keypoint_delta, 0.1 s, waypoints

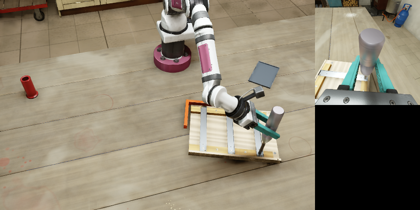R 359 753 581, 82 56 -6, -8 0 -100, 36. Camera 1668, 0 74 67, 100 0 0

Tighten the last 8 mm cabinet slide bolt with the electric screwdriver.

R501502501496501462500501534
